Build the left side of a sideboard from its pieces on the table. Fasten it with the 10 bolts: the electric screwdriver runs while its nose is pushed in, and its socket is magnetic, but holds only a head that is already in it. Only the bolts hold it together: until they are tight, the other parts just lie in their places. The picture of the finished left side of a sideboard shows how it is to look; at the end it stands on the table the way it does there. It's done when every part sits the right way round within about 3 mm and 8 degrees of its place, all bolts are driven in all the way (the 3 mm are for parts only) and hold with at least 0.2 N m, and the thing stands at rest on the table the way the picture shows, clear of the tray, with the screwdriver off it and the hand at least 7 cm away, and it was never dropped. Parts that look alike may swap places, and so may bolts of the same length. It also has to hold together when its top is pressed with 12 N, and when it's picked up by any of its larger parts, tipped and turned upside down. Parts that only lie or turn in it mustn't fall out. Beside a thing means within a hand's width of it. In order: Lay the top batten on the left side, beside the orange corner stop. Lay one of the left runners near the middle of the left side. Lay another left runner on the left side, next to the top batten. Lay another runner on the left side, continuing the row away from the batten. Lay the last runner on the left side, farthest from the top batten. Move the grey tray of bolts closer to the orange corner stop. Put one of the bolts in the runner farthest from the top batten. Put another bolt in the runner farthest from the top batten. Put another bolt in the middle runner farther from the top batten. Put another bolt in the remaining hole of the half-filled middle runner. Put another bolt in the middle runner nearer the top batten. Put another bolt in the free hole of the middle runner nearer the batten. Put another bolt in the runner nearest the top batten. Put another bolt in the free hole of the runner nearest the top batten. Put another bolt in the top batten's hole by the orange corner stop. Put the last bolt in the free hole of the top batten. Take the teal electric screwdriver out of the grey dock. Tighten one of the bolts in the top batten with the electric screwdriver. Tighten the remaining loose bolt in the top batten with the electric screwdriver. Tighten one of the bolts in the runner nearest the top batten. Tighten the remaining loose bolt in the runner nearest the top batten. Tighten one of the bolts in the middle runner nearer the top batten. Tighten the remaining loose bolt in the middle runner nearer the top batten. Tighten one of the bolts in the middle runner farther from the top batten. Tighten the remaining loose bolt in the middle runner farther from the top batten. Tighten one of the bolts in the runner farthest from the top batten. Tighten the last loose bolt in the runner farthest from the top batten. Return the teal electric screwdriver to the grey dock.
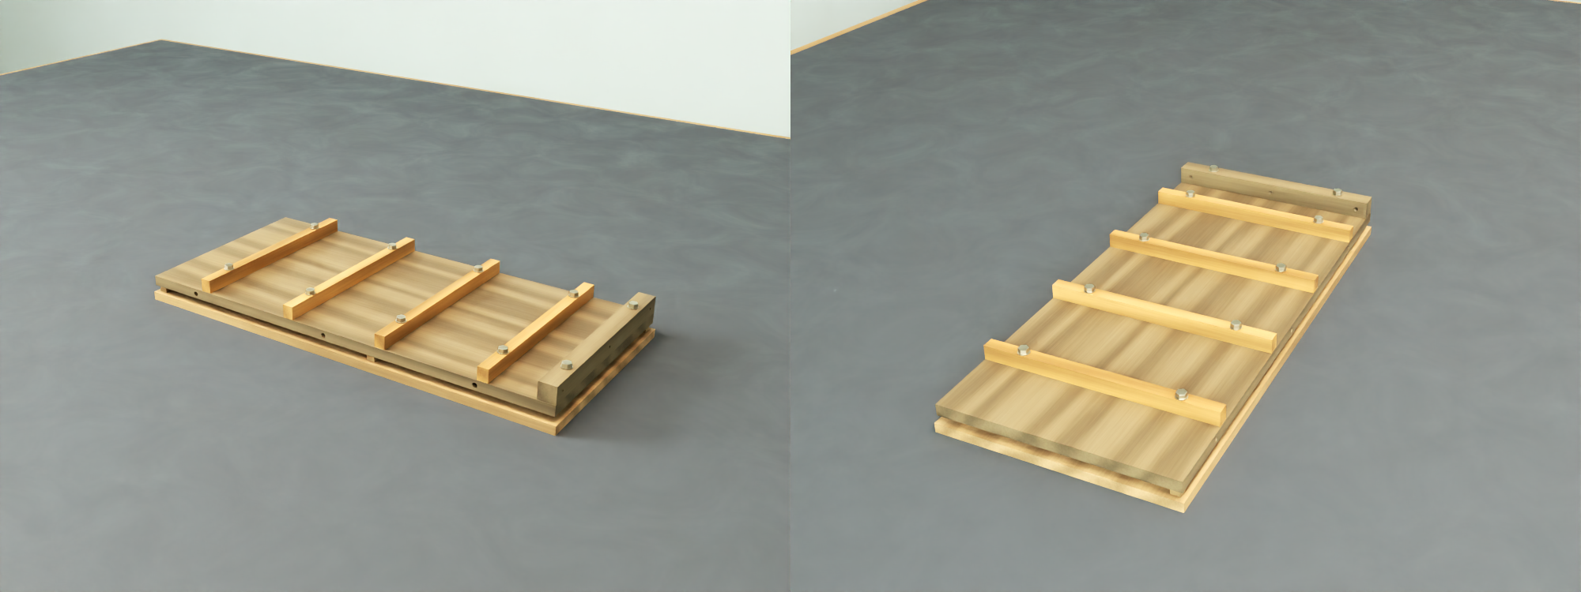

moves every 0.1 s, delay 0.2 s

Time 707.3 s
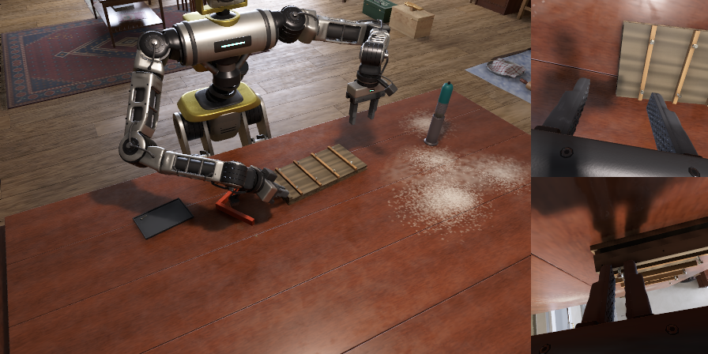C540 R511712483563566541447498584011e410675486 L572681532500600500410500457060e590641600

hold
hold
hold
hold
hold
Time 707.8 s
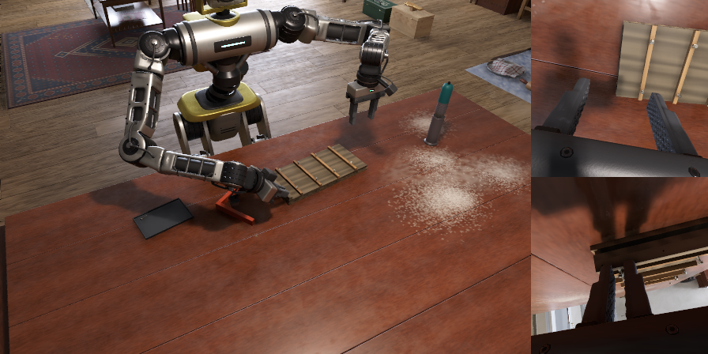C540 R511712483563566541447498584011e410675486 L572681532500600500410500457060e590641600

hold
hold
hold
hold
hold
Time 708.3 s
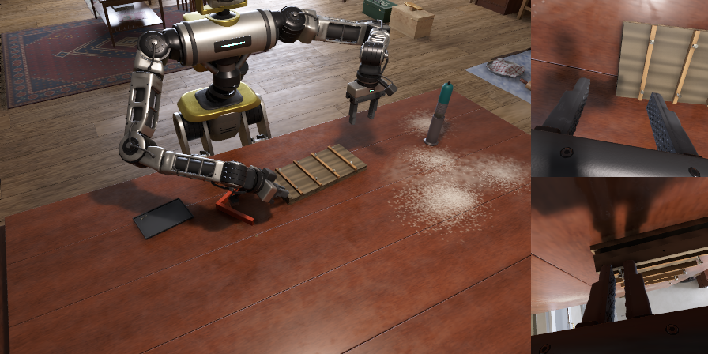C540 R511712483563566541447498584011e410675486 L572681532500600500410500457060e590641600

hold
hold
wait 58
R499499499
R498496499
R495491498498498499500
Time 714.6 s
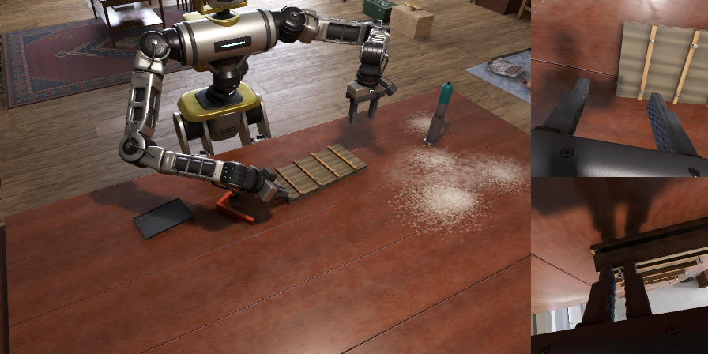C540 R511712483563566541447498584011e410675486 L572681532500600500410500457060e590641600

R489486496495493497500
R480484494490487495500
R470484493484480491500
R463487493480473488504
R459490493478469487500
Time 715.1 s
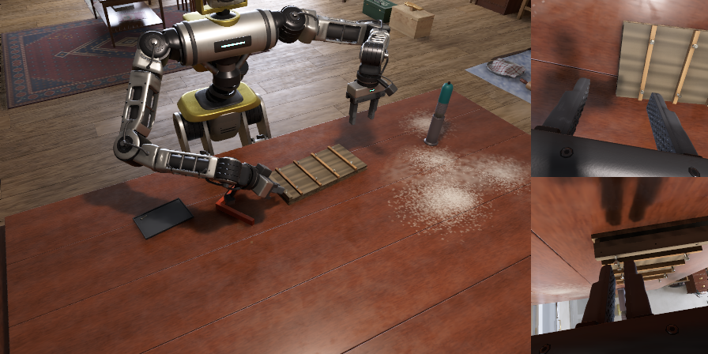C540 R506706481561567542438507578011e406672485 L572681532500600500410500457060e590641600

R457491493477467486500
R456492493477466485500
R456494493478466485500
R456497493478466485500
R455499493479465485500
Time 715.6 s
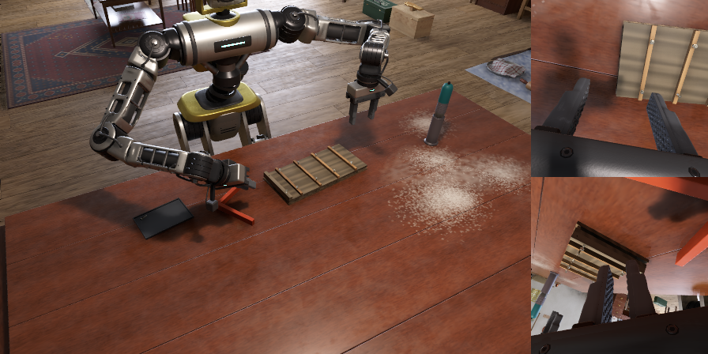C540 R482700477553571546416552516015e388665486 L572681532500600500410500457060e590641600

R455499493480464484500
R456501492481464484500
R456503492481464484500
R455503492482464483500
R455502492483463483500
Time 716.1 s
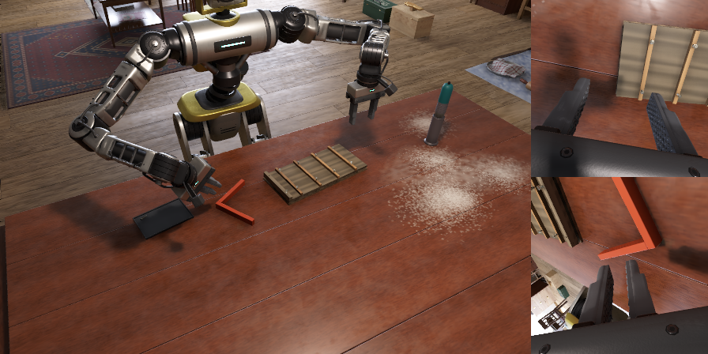C540 R458700473544575549448566445015e375660491 L572681532500600500410500457060e590641600

R456503491484463483500
R456505491485463483500
R455508492486463483500
R456509492486462482500
R457512493487463482500
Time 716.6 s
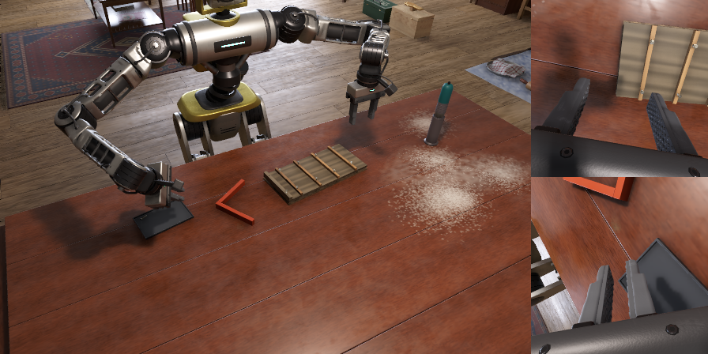C540 R436701469535578552511552415015e368656494 L572681532500600500410500457060e590641600

R459515493488465483500
R464516494490469486500
R473516496493476490500
R483514498496485493500
R492511499498493497500
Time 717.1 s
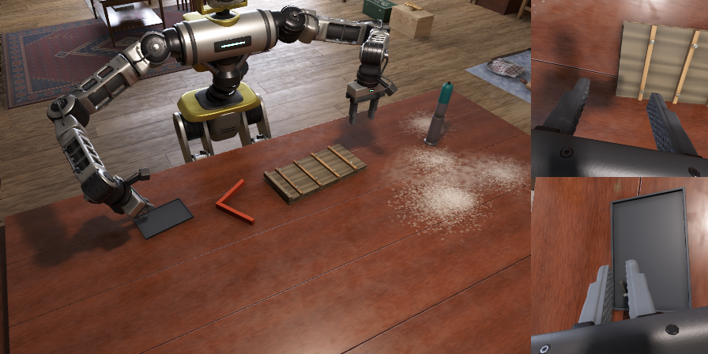C540 R413708465526581553573519435015e364653498 L572681532500600500410500457060e590641600

R498507499499498499500
hold
hold
hold
R500500500
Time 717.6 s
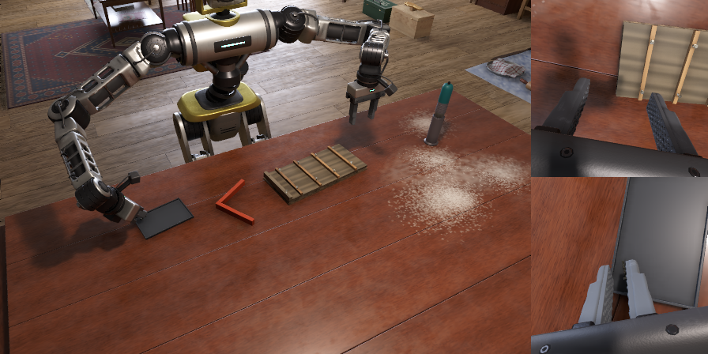C540 R409713464524581553583512445015e364654498 L572681532500600500410500457060e590641600

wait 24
R501503500e499497498
R501508500
R501512500e502497496
R501512500
R500507500
hold
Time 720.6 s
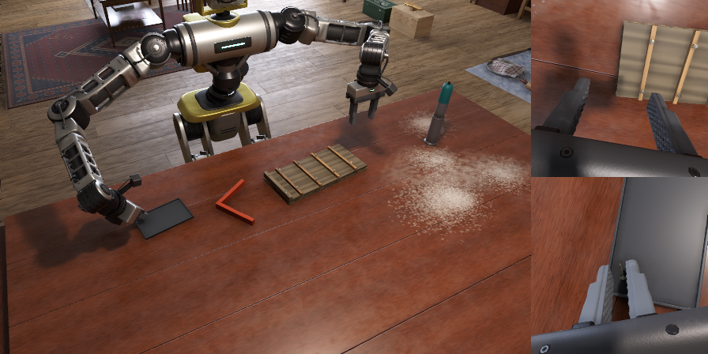C540 R409717464524581553583512445015e364653497 L572681532500600500410500457060e590641600

hold
hold
hold
hold
hold
hold
hold
hold
R500502501
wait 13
R500501501
R500499500
R500499501
R500499501e499496499
R500500501
R500502500
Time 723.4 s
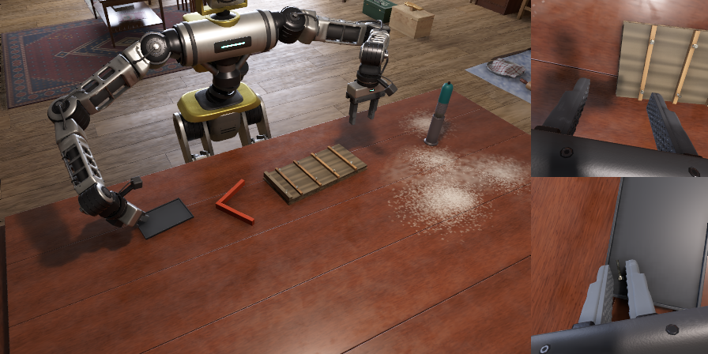C540 R409717464524581553583512445015e364653497 L572681532500600500410500457060e590641600

hold
R500502500
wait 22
R500502500500500500485
hold
hold
